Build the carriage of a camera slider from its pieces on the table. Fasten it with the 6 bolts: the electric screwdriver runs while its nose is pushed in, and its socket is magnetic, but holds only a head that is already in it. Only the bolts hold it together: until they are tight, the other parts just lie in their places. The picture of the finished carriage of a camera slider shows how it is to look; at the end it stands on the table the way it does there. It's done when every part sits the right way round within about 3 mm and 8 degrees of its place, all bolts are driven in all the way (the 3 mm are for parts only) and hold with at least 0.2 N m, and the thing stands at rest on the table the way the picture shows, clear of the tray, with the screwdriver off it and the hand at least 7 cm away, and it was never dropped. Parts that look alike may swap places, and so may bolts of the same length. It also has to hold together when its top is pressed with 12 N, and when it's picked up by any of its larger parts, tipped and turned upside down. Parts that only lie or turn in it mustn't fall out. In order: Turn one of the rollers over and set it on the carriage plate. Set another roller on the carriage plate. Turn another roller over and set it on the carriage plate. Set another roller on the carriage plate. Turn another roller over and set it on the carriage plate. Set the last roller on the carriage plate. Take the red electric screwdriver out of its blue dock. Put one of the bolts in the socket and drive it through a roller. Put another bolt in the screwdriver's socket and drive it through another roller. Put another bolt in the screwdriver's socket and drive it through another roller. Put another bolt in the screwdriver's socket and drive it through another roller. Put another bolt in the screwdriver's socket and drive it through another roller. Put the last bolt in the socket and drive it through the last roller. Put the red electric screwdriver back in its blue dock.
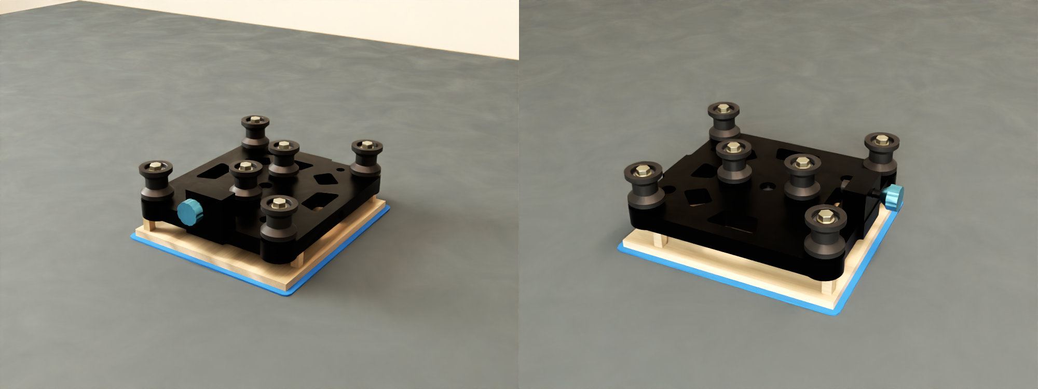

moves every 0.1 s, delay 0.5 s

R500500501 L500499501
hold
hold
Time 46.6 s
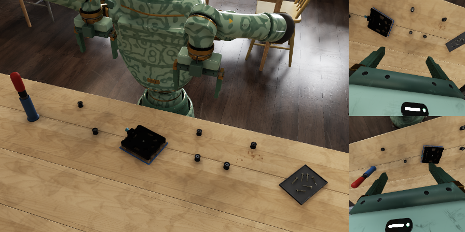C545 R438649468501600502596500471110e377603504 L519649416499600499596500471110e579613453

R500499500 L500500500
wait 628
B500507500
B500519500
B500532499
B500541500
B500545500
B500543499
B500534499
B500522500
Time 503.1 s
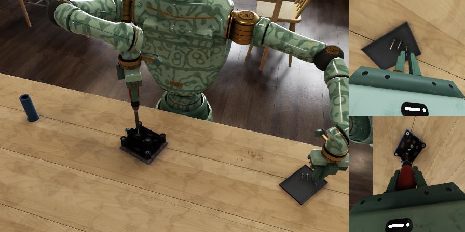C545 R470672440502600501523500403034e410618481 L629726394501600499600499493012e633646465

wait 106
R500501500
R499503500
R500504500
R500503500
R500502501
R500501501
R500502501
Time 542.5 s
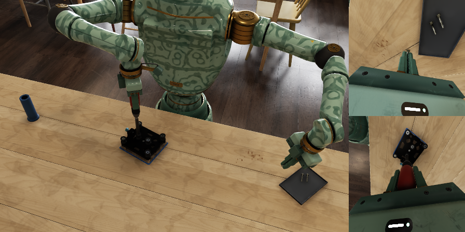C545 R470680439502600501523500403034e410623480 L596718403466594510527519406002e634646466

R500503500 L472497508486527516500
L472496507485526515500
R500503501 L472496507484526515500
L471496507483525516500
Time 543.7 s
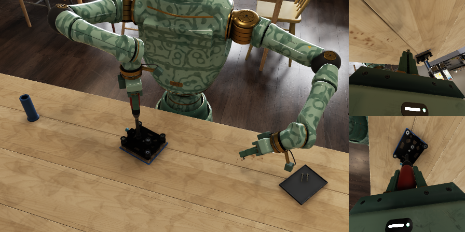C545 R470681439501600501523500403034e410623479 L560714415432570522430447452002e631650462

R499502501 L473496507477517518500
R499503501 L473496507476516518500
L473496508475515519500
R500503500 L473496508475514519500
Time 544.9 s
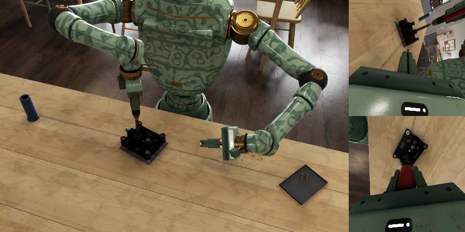C545 R470681440502600501524500403034e410624479 L526711424411534529496430571002e622663455

L483497505482503513500
L489498503488502509500
L494498501493501505500
L497499501
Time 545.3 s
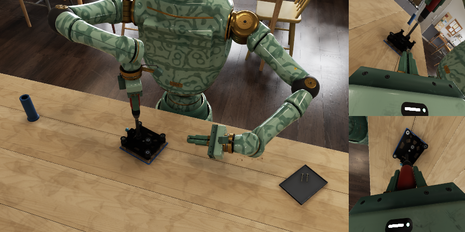C545 R470682439502600501523500403034e410624479 L513710427407521529521466592002e617671454

hold
hold
hold
hold
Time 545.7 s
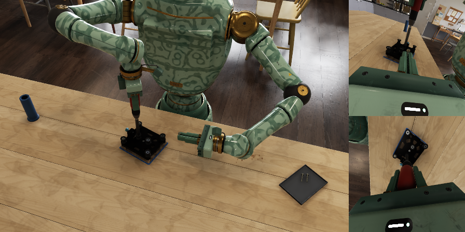C545 R470681440502600501523500403034e410624479 L506709428405511530530498595002e613678454

hold
R500501501
R500498501
R500493501
R500487501
R500478500
R501468500
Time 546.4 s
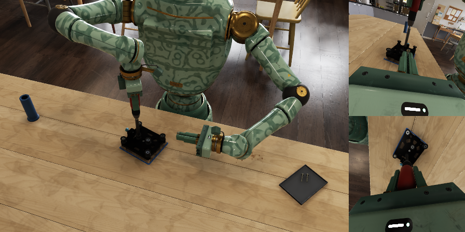C545 R470681440502600501523500403034e410624479 L505708428405510530530500595002e612679454

R506464498
R519466495
R531473491
R541482486
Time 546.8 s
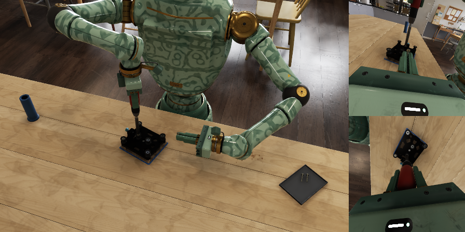C545 R470678440502600501523500403034e410622480 L505709428405510530530500595002e612679454

R545489484
R544494484
R541496484
R537498486
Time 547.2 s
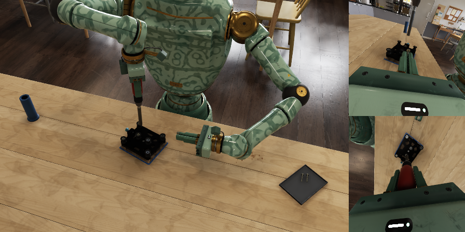C545 R475664438502600501523500403034e414614480 L505708428405510530530500595002e612679454

R530499489
R522500492
R513500495
R506500498
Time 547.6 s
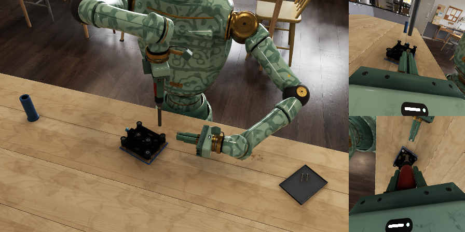C545 R493660432501600501523501403034e432611474 L505709428405510530530500595002e612679454

hold
hold
hold
hold
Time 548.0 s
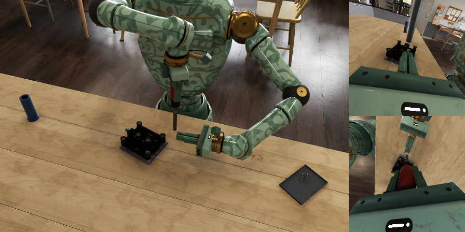C545 R505660427501600501523500403034e447611471 L505708428405510530530500595002e612679454

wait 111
R502501502
R504504503
R504506503
R502505502
R501503502
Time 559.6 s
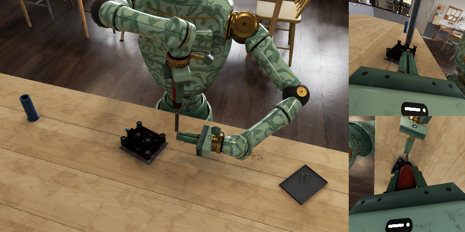C545 R506660427502600500523500403034e449611471 L505709428405510530530500595002e612679454

R500502501
R500502501
R500502501500502500500
R500501501500508500500
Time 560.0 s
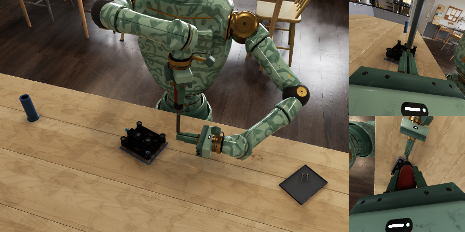C545 R507663428502600500524500403034e449612470 L505709428405510530530500595002e612679454

R500501501500515500500
R500501501500519500500
R500501501500520500500
R500500501500520500500
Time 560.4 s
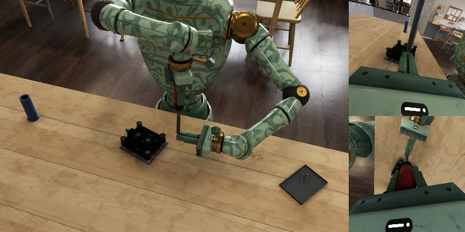C545 R507664428502600500523500403034e449613470 L505709428405510530530500595002e612679454

R500500501500520500500
R500501501500520500500e500506498
R501500501500520500500 Le500498500
R500500500500520500500e500504499
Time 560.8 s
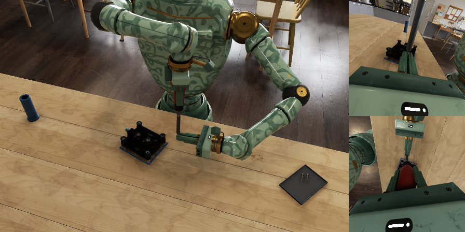C545 R507664428502600500501500400034e448614470 L505709428405511530530500595002e612679454

R500497502499520500500 Le497495502
R500502502500520500500e499506498
R500497500500520500500
R501502501500520500500
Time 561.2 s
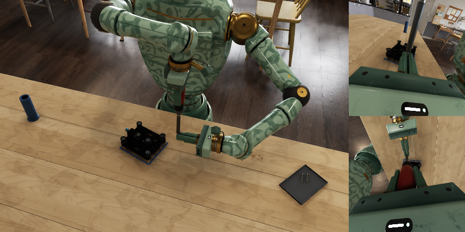C545 R508665428502600500472500404034e448615469 L505709429405511530530500595002e613679454

R500499500500518500500
R500499502500511500500
hold
hold
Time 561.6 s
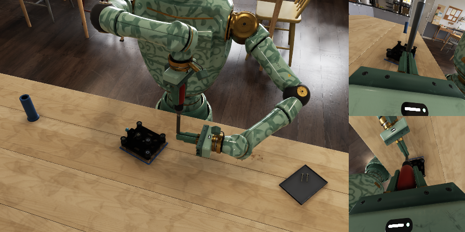C545 R508664428501600499445500417034e448615469 L505708429405510530530500595002e612678454

hold
hold
hold
hold
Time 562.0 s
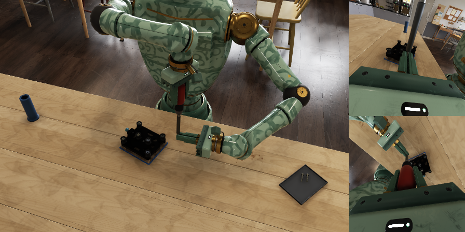C545 R508664428501600499429500430034e448616469 L505709428405510530530500595002e613679454

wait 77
L500499500500500500514
hold
hold
R495498502 L506499499
R488498504 L514498497
R483498505500494500500 L522499495505499496500
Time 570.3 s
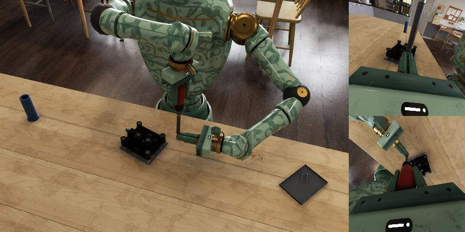C545 R508665428501600499429500430034e448616469 L505709428405510530530500595002e613679454

R480498506500488500500 L527500494511498492500
R481498505500484500500 L528502493518497487500
R483498504500482500500 L527503493524496483500
R486499504500482501500 L525503493526494481500
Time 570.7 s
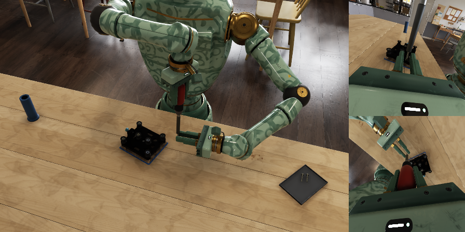C545 R507665428501600499429500430034e447616469 L506708428405510530530500595016e613679454

R487499504500482501500 L524503493526493480503
R487499504500482500500 L524503494526492480500
R486500504501482500500 L524503494526490480496
R486500504501482500500 L523504494526489481500
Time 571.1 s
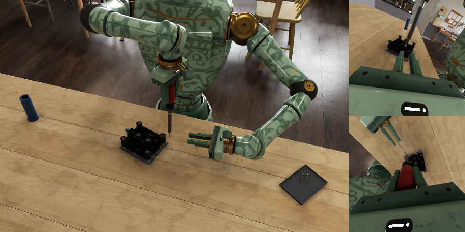C545 R499665430501600499440500420034e439616470 L516709426406516529526482595016e619673456

R486500503500483500500 L524504494525488481500
R487500503500483500500 L524504494525487481500
R487499503500482500500 L524503494524486481500
R487499503500482500500 L524503494524485481500e505485502
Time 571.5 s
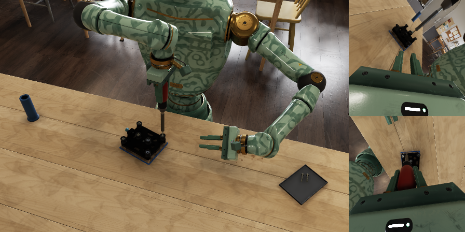C545 R493665431501600499464499407034e433615472 L527710423409530529506442581019e623665456

R487500503500482500500 L523503494523484481500
R488504503500484500500 L523503494522483482503
R489509502500487500500 L525503494522481482500
R493511502500491500500 L526503494521480482496
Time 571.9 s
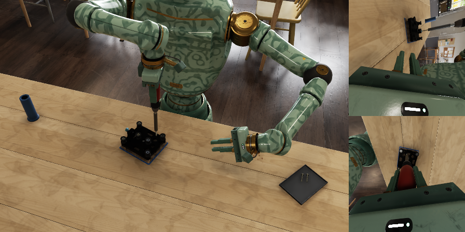C545 R487666432501600500489500401034e428614474 L538711421414544527475418552015e627659458

R497511502 L526503494521480482500
R500507501 L526503494520479483500
L525503493519478483500
L524502494518477483500
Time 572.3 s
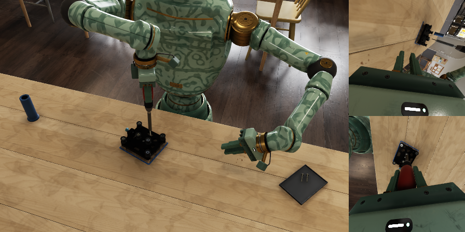C545 R481667433502600500515500401034e423614475 L548712419422557525445418513018e629654460

L524502494517476483500
R500499501 L525503494516475483503
R500499501 L525503494515475484500
L525502494514474484496
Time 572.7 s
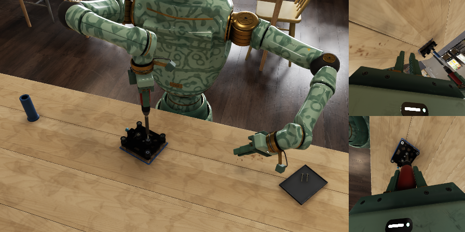C545 R479671433502600500523500403034e421617475 L558713416430568523429437470014e631651462

L525501494514473484500
L525502494513472485500
L525503494511471485500
L525503495510471486500
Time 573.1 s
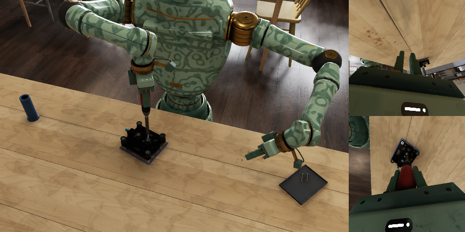C545 R480672433502600500523500403034e421617475 L568715412441579519435467432017e632649464

L525502496510471486500
L526502495508470486500
L526502494507470486503
L526501493506469487500
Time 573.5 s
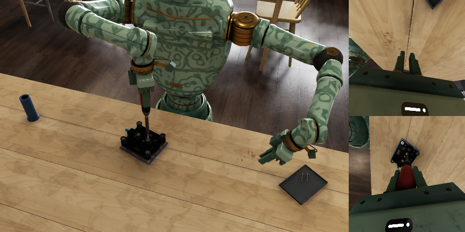C545 R480672433502600500523500403034e421617475 L579716409453587515463496407013e633648465

L527501493505469488496
L527502493504469488500
L525503493503468488500
L525502493501468488500
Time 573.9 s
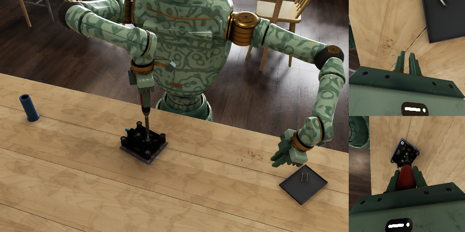C545 R480672433502600500523500403034e421617475 L590718406466594510507513401013e634647467

L526502493500468489500
L524505494499471490500
L521509495499475492503
L513512497499483494500e498499497
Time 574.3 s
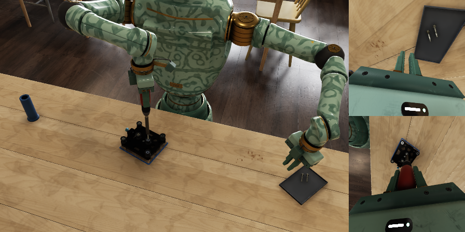C545 R480672433502600500523500403034e421617475 L602719402480598506553516416012e635647467

L506512499499492497496
L501508500
hold
hold
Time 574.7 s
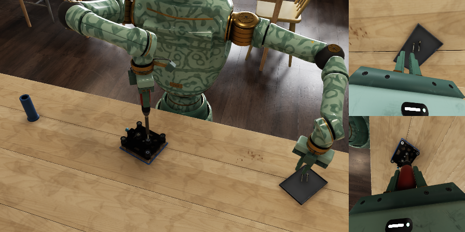C545 R480672433502600500523500403034e421617475 L614721398495600501586505449012e635647468

hold
hold
hold
hold
